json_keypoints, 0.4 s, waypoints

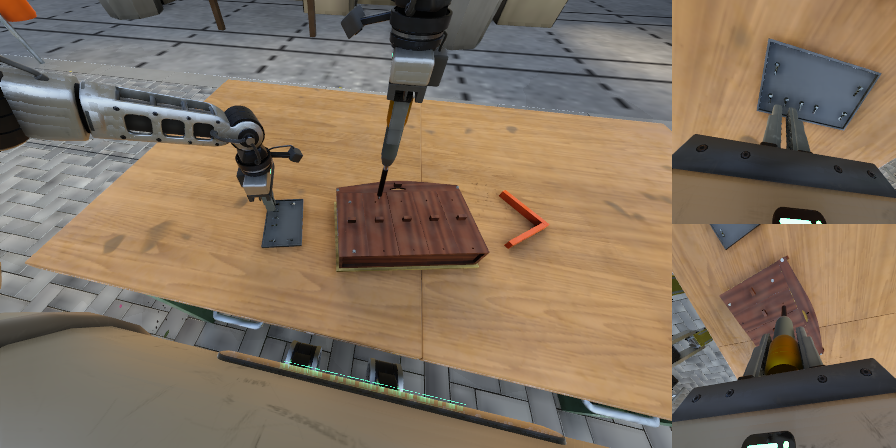R 478 -15 1014, 0 0 -100, 100 0 0, 34. L 444 252 795, 0 0 -100, -96 -28 0, 8. Base. Head 11 55. Camera 111 14 1234, 57 11 -82, 20 -98 0
{"right": {"points": [477.8, -14.5, 1134.0, 451.3, -14.7, 1013.9, 505.3, -14.6, 1014.1]}, "left": {"points": [444.2, 251.1, 915.1, 430.6, 247.6, 795.1, 457.6, 255.5, 795.1]}, "base": [0.0, 0.0, 0.000], "head": [0.197, 0.956]}

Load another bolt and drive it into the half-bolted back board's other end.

{"right": {"points": [477.1, -11.1, 1131.0, 455.3, -11.2, 1010.9, 499.9, -11.2, 1011.1]}, "left": {"points": [443.1, 251.4, 908.6, 429.0, 247.8, 788.6, 456.9, 255.9, 788.6]}}
